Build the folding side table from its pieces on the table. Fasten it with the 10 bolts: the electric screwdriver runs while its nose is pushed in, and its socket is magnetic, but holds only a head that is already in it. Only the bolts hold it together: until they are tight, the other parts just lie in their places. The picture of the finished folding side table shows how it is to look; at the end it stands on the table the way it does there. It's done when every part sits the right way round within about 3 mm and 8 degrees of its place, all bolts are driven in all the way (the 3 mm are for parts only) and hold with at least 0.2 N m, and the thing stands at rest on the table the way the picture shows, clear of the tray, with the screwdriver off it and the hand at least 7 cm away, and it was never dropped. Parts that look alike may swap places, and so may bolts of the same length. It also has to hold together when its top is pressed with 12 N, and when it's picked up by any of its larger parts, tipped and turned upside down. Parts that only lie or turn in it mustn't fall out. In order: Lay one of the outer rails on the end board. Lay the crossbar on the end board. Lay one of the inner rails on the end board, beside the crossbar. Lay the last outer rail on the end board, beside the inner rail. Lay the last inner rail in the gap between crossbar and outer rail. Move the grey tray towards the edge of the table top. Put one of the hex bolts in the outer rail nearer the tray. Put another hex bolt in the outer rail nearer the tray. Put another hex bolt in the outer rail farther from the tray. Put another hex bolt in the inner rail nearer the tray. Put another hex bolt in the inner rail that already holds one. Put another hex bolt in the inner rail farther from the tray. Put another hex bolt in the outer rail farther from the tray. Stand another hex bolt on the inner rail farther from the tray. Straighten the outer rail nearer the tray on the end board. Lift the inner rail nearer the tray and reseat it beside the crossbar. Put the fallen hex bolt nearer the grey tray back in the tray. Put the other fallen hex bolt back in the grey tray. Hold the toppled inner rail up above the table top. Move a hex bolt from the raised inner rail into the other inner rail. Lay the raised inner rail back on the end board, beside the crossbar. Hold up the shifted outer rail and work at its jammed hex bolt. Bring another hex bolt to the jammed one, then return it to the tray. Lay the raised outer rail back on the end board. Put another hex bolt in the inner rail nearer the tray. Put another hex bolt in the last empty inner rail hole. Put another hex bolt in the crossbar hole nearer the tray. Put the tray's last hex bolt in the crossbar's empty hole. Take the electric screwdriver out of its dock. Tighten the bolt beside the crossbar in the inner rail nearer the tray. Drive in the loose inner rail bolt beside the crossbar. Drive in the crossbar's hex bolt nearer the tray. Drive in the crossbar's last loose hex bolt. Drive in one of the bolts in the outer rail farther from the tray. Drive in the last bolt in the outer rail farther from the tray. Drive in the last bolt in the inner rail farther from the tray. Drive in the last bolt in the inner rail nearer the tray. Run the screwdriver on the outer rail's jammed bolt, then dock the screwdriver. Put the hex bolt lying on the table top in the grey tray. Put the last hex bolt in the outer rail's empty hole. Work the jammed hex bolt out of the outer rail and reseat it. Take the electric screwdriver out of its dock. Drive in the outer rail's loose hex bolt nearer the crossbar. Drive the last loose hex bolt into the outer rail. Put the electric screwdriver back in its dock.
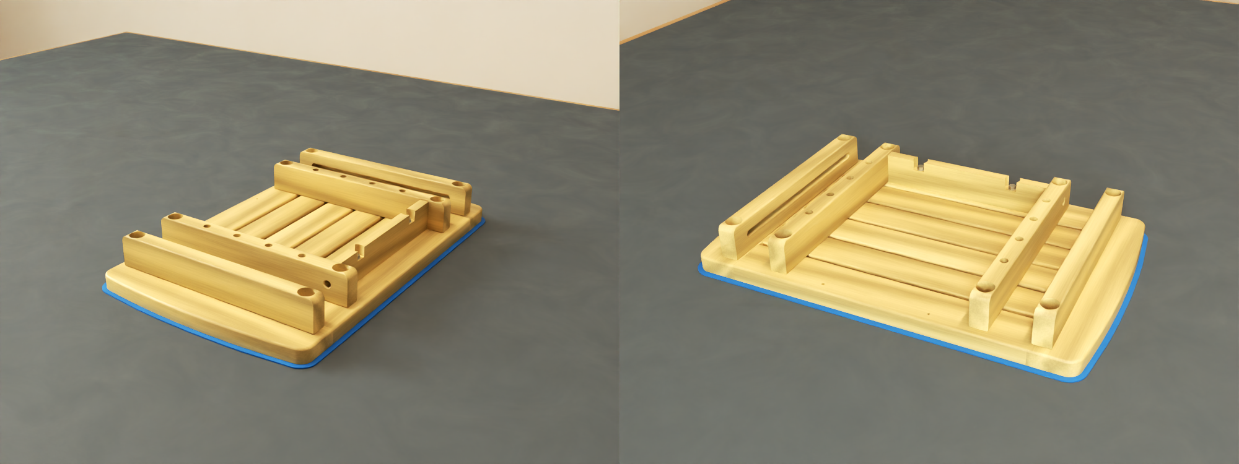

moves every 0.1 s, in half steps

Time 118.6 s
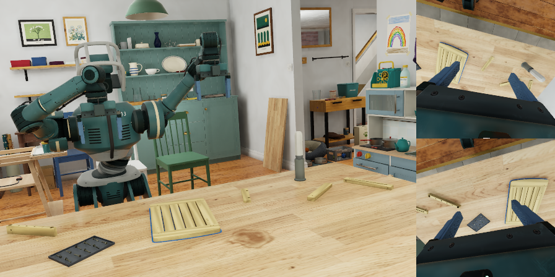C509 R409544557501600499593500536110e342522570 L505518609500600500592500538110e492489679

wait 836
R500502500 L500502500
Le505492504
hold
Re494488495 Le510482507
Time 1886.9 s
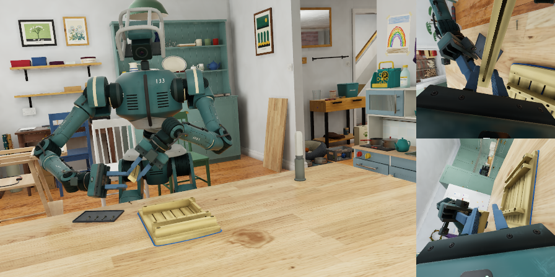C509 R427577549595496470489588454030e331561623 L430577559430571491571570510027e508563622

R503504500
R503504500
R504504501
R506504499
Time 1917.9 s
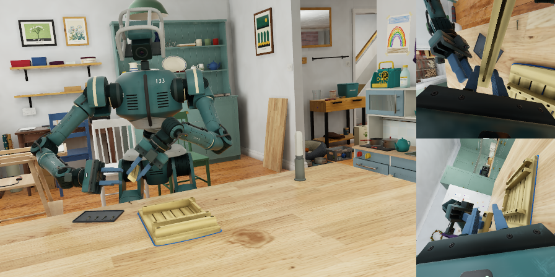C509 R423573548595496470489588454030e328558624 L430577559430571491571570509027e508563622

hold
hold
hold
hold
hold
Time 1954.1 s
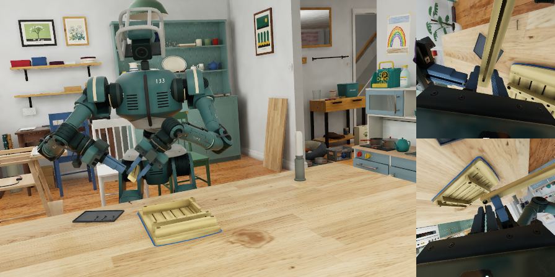C509 R426569551578562508504482598006e343555607 L430577559430571491571570509027e508563622

hold
hold
hold
hold
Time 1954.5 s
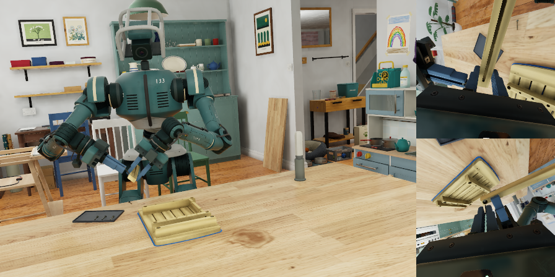C509 R426569551578562508504482598006e343555607 L430577559430571491571570509027e508563622

hold
hold
hold
hold
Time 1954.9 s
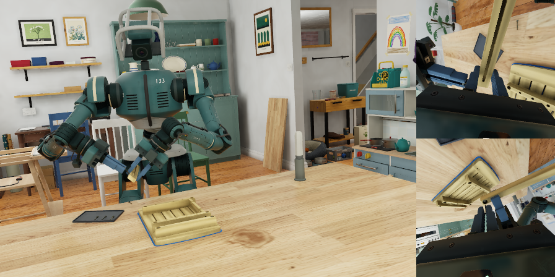C509 R426569551578562508504482598006e343555607 L430577559430571491571570509027e508563622

hold
hold
hold
hold
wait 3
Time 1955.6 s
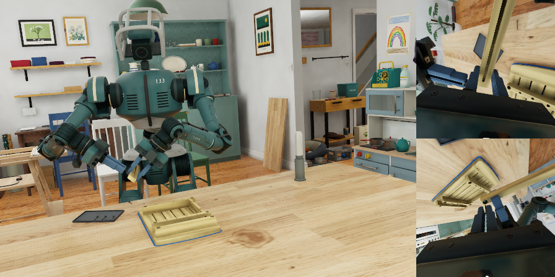C509 R426569551578562508504482598006e343555607 L430577559430571491571570509027e508563622

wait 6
R500502500
R497502500
R499504502
hold
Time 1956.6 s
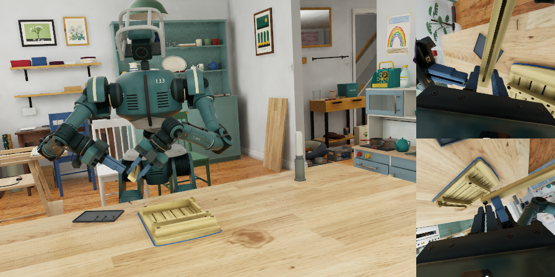C509 R425569551578562508504482598006e343555608 L430577559430571491571570509027e508563622

R502504501
hold
R503504500
hold
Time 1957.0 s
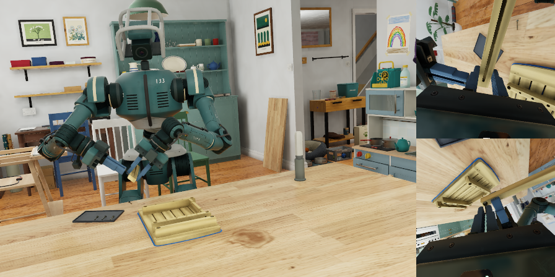C509 R426570551578562508504482598006e343555608 L430577559430571491571570509027e508563622

R502502501
R502502501
R503504500
hold
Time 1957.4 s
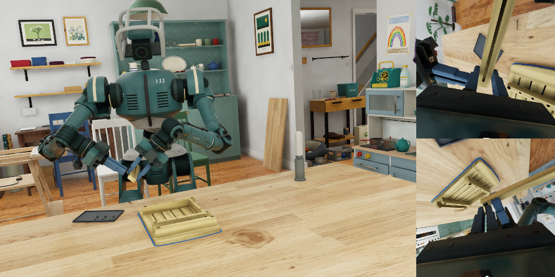C509 R426570551578562508504482598006e343555608 L430577559430571491571570509027e508563622

R502502501
R502502501
R502504501
hold
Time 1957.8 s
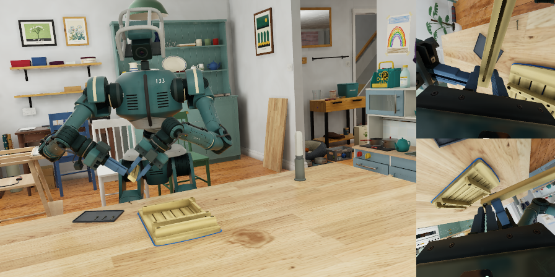C509 R427571552578562508504482598006e343556608 L430577559430571491571570509027e508563622

R500502500
hold
hold
hold
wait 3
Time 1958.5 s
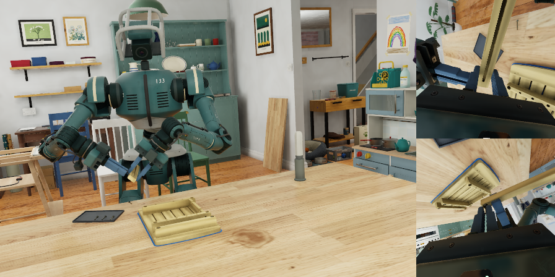C509 R427571552578562508504482598006e343556608 L430577559430571491571570509027e508563622

hold
hold
hold
hold
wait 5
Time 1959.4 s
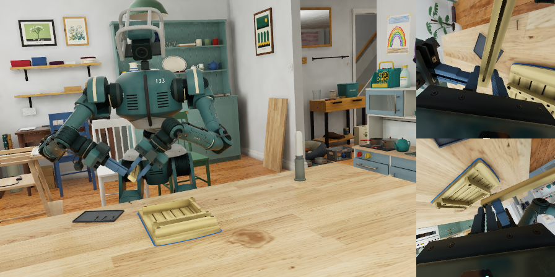C509 R427571552578562508504482598006e343556608 L430577559430571491571570509027e508563622

hold
hold
hold
hold
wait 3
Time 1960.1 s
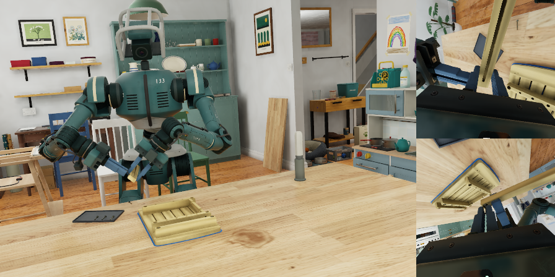C509 R427571552578562508504482598006e343556608 L430577559430571491571570509027e508563622

hold
hold
hold
hold
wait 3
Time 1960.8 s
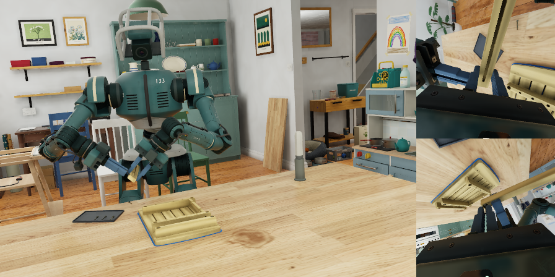C509 R427571552578562508504482598006e343556608 L430577559430571491571570509027e508563622

hold
hold
hold
hold
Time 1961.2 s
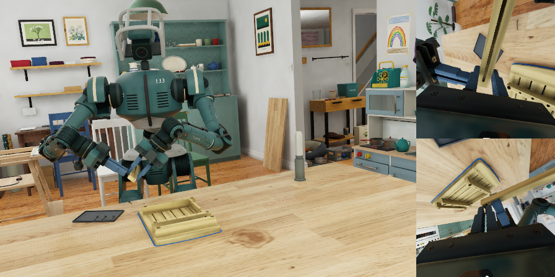C509 R427571552578562508504482598006e343556608 L430577559430571491571570509027e508563622

hold
hold
hold
hold
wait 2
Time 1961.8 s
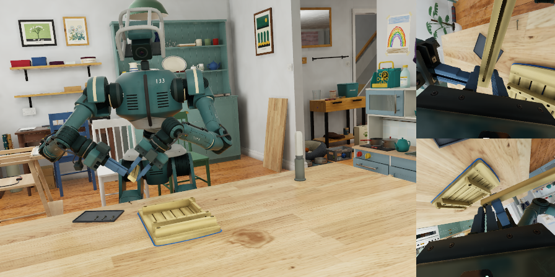C509 R427571552578562508504482598006e343556608 L430577559430571491571570509027e508563622

hold
hold
hold
hold
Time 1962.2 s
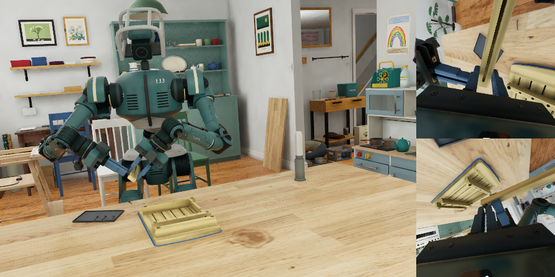C509 R427571552578562508504482598006e343556608 L430577559430571491571570509027e508563622

hold
hold
hold
hold
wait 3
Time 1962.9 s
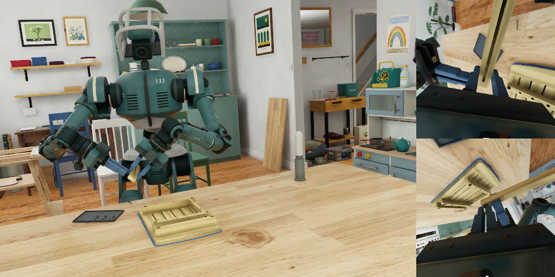C509 R427571552578562508504482598006e343556608 L430577559430571491571570509027e508563622

hold
hold
hold
hold
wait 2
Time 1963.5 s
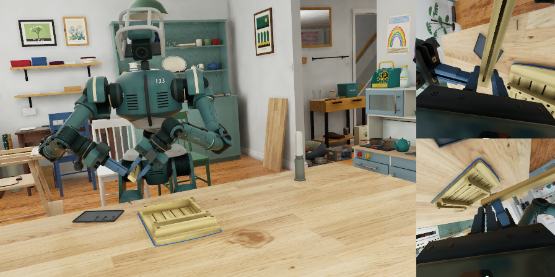C509 R427571552578562508504482598006e343556608 L430577559430571491571570509027e508563622

R500500500500500503500
R503500500501500506500
R503500500501498508500
R502500501500498513500
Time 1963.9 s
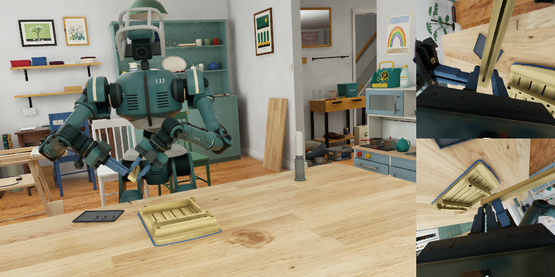C509 R427571552575566509504482598006e344555607 L430577559430571491571570509027e508563622

R500500500499498514500
R500498500500498513500
R500498500500498513500
R500498500502498514500
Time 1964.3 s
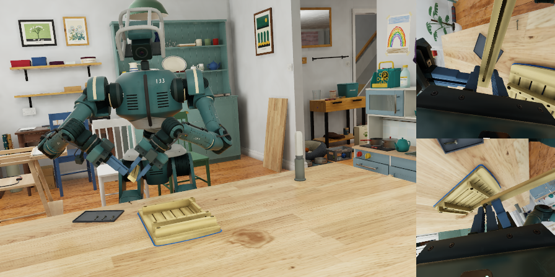C509 R427571552569572510504482598006e345552604 L430577559430571491571570509027e508563622

R500498500502498514500
R501500498500498513500
R501500498499498512500
R500500500500498510500
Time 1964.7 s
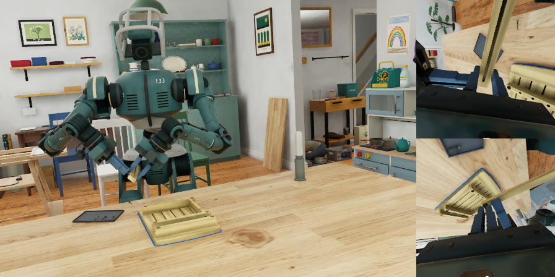C509 R427571551561579511504482598006e348549601 L430577559430571491570570509027e508563622

R500500500502498511500
R500498500502500511500
R500498500500500510500
R498500499500498510500
